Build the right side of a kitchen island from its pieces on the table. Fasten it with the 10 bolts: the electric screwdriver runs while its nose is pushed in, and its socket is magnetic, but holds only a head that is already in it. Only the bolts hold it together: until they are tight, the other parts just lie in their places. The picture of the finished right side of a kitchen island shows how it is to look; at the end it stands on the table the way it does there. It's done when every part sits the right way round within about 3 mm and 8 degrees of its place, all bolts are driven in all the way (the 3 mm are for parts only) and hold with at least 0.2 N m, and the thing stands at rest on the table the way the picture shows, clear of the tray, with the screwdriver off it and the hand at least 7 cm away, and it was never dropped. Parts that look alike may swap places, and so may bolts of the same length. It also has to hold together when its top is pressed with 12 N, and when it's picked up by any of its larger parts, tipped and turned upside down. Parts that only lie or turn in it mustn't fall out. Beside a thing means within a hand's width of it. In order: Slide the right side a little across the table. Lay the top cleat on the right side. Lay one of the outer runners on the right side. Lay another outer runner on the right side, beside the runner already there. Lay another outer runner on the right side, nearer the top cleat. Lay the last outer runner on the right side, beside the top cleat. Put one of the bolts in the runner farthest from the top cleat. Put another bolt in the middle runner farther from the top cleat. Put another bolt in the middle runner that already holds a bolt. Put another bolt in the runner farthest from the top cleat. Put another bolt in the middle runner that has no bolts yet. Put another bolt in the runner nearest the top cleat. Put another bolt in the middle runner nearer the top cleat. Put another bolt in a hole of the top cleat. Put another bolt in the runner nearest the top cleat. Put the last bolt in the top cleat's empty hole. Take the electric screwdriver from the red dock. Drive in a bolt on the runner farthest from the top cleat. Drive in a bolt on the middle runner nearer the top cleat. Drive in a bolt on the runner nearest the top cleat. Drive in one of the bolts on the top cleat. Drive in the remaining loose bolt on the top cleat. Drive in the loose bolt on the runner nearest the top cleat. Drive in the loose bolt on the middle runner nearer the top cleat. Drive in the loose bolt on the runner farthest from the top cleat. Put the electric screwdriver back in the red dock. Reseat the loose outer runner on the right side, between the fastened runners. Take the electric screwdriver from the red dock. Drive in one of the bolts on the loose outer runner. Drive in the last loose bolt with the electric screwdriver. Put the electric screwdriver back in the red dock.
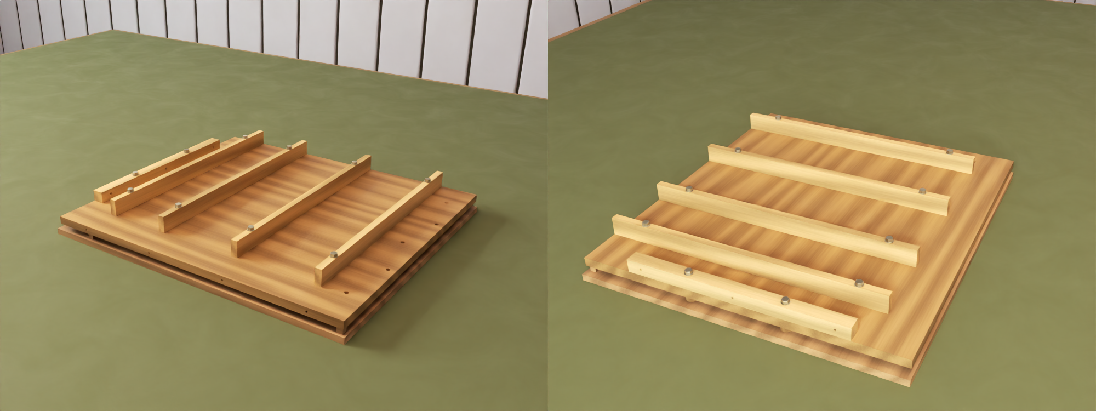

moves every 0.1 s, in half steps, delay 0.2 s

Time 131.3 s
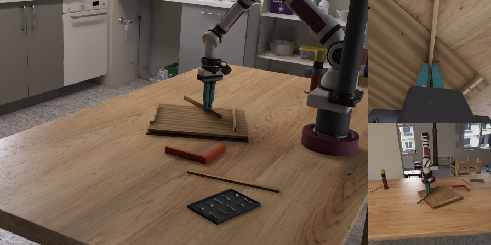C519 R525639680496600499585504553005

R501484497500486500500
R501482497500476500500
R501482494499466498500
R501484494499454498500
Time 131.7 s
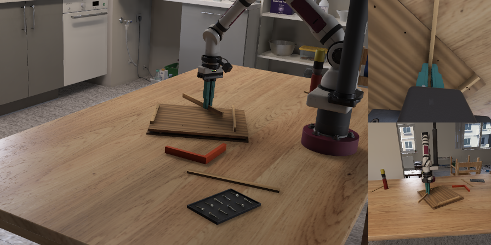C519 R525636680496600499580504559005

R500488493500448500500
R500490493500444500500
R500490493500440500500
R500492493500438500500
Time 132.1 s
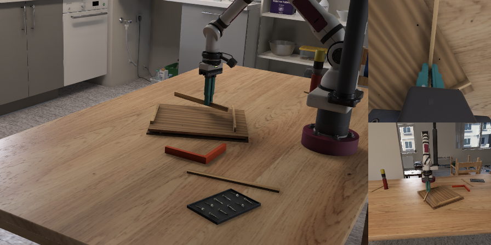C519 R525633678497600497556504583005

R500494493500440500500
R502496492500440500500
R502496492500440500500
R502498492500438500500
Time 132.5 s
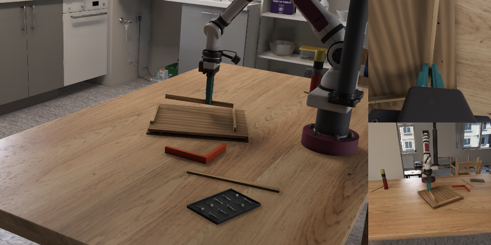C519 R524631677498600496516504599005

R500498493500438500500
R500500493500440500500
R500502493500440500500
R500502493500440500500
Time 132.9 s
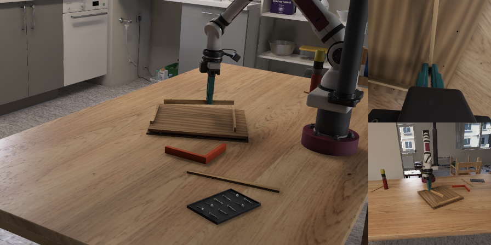C519 R524631674500600495472504596005

R500502493500438500500
R502504492500438500500
R502506492500440500500
R500508493500440500500
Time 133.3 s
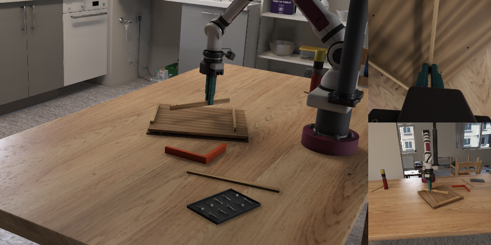C519 R524631672502600496433505575005

R500508493500440500500
R500510493500442500500
R500512493501444502500
R500514493501452502500
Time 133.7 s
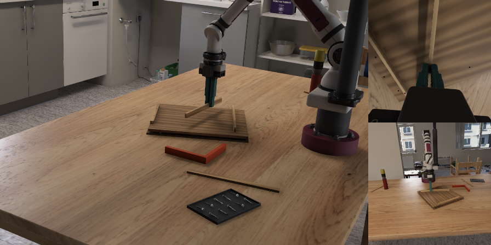C519 R525633670504600497408505540005

R501514494500462500500
R501514497500474500500
R499514498500484500500
R501512497500492500500
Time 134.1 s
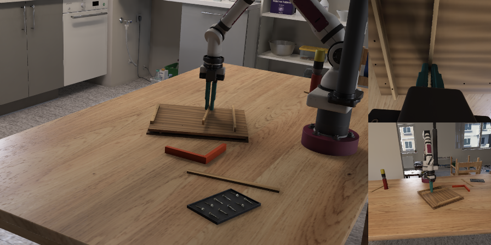C519 R525636668504600498400504509005

R502508499
hold
hold
hold
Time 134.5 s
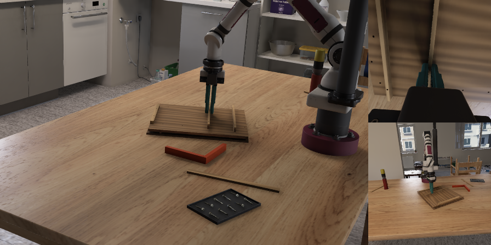C519 R525638668504600499400504503005

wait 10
R500502500
R500506500
R500508500
hold
hold
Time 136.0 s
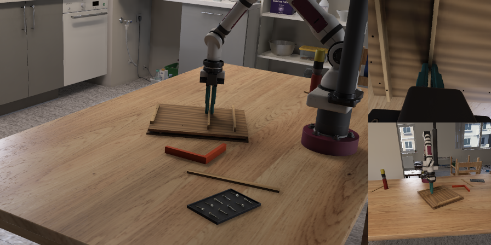C519 R525639668504600499400504503005

hold
hold
hold
R500502500500498500515
R500502500500498500512
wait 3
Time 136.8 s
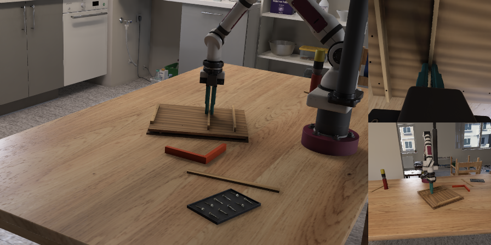C519 R525639668504600499400504503015

hold
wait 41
R500494500
R500488500
R499480498
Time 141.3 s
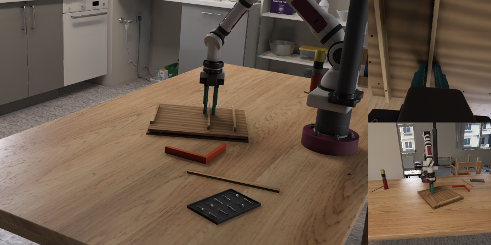C519 R525639668504600499400504503017

R502472499500502500500
R506462501
R513454506502506499500
R523446511502510499500
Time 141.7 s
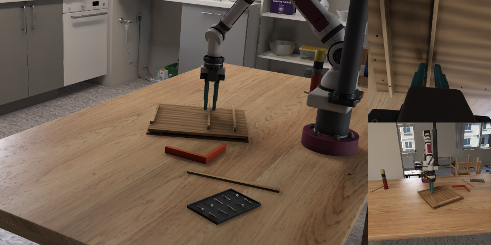C519 R526633668504600499400504503017

R537438517503516498500
R548432524505524497500
R558430530508530497500
R567428536510536496500
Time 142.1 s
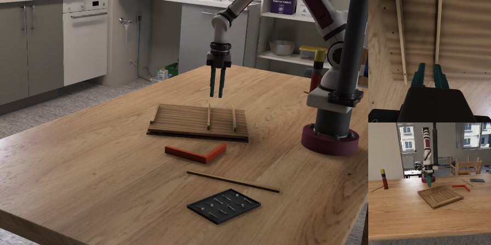C519 R532620672504600501401504515017

R572426540510540496500
R572428545512544497500
R576432547512548497500
R579434548515552498500
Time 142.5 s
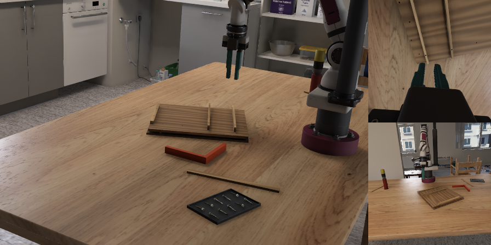C519 R546605680505600507409502541017

R579434548515554498500
R582436548516556499500
R583442547516558499500
R585448546517560501500
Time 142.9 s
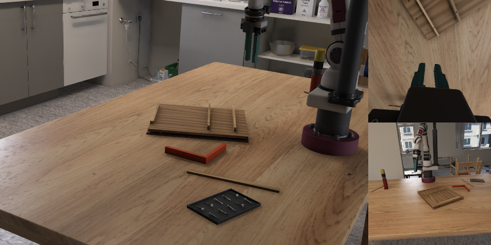C519 R563591691508599514431495572017

R585452546517562501500
R584458544520562502500
R582464545521562503500
R581472544522562505500
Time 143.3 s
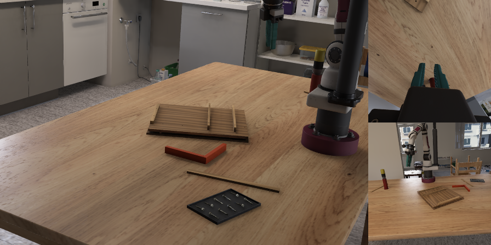C519 R580581702513597521467484593017

R580478545520562506500
R579486543520562506500
R579494543521560508500
R579502543523560507500
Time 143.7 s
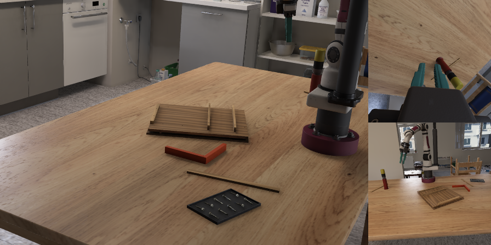C519 R597576711518594528510470595017

R580510545524560509509
R582518545524560509500
R584528544525560510512
R585538546525558510500
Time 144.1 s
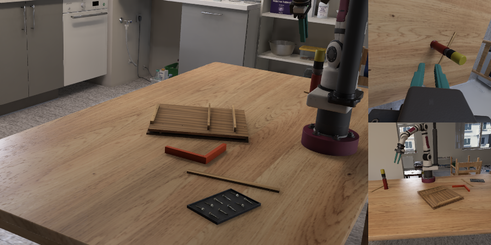C519 R614578721524591533550459576026

R584546544525556510500
R584552544525554510500
R585556542523552511500
R584560540523548511500
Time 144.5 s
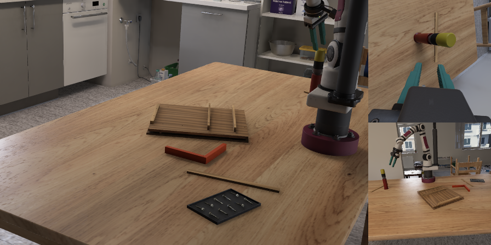C519 R633586730531588537578454543030

R581564539522544510500
R579568536521542511500
R576572535520538509500
R575576534519536507500
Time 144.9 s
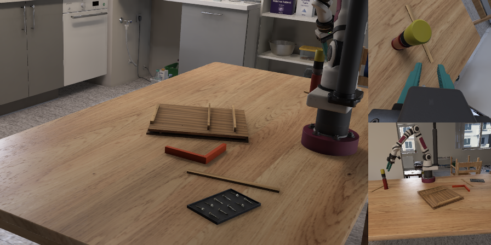C519 R650599738536585538590458509030

R571578531517532508500
R566576530515528509500
R557574528513522506500
R546566525510518505500
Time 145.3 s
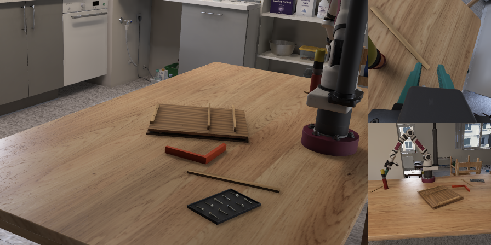C519 R666615744540583539592464483030

R536554520508514505500
R525538513506508501500
R512524509504504500500
R505510504503502501500
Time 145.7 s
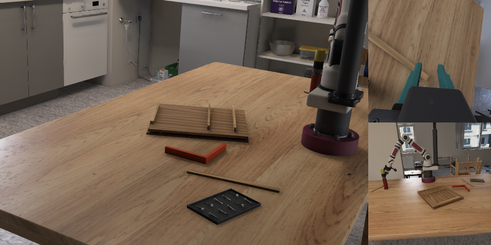C519 R674626748542582539590468472030

R501504502
hold
hold
hold
hold
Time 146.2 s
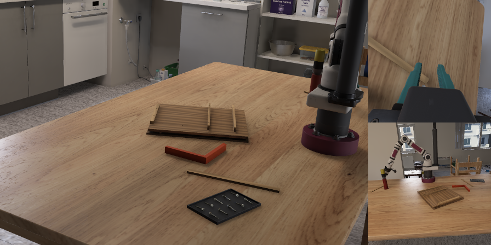C519 R674628749542582540590468470030

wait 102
R500496500
R504488502500504500500
R507474503503512501500
R507458503504520502500
R506444501506528506500
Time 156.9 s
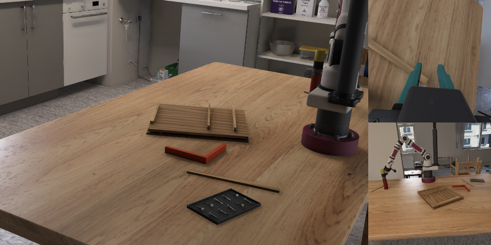C519 R675625749543582539589469467030

R503434501506536510500
R497432499507544515500
R493438500505550520500
R490444499508556524500
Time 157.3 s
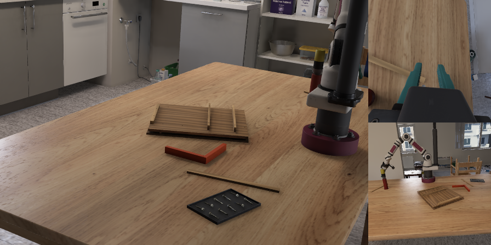C519 R676612748546583531580477445030

R489456497509560523500
R490466499509560523500
R491478501508560521500
R491488501508560521500
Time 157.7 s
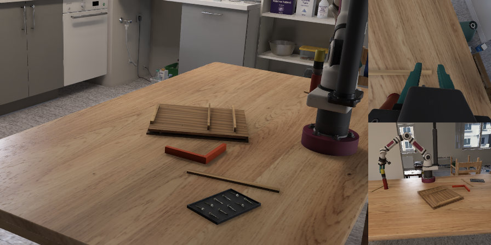C519 R673603747542589518553492416030

R491500501508560521500
R491510501509560523500
R490524504510560520500
R490536504510560520500
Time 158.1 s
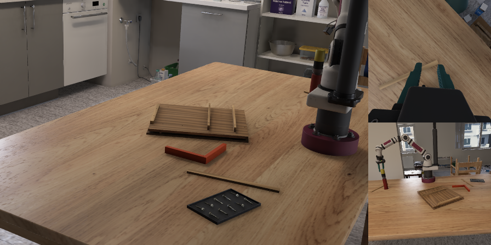C519 R671603746533594507513503401030

R490548504508560521500
R490558504509560523500
R492568505510558520500
R492578505509556518500
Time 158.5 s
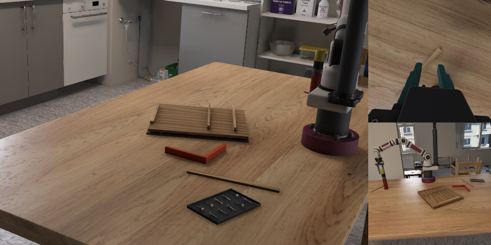C519 R667613746520598501468507405030

R494586506509550518500
R494588506508544516500
R495582503507534512500
R497574502505524508500
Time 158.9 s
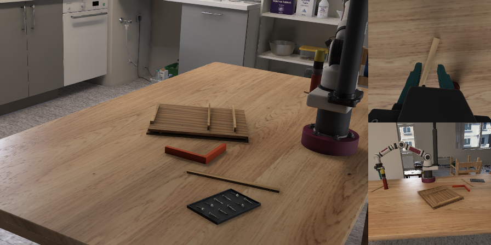C519 R665630746508600500435505424030

R498558501503514505500
R498542501501508502500
R500524500
R500512500
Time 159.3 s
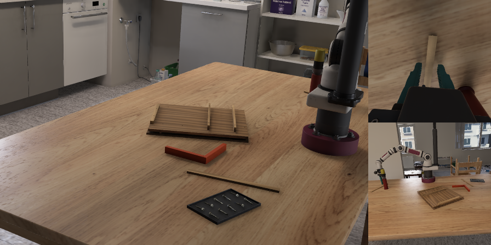C519 R664643747504600501426504433030

hold
R500502500
hold
hold
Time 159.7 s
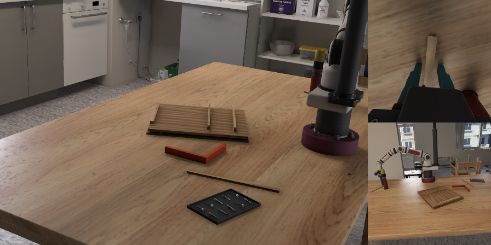C519 R664644747504600502426504433030

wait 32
R500500500501500502470
hold
hold
hold
hold
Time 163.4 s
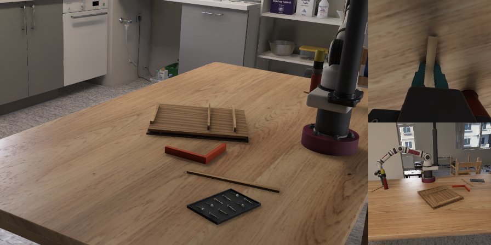C519 R664644747503600502426504433015

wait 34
R500498500
R498490501
R499476503
R499458510504500502500
R497440518507500507500
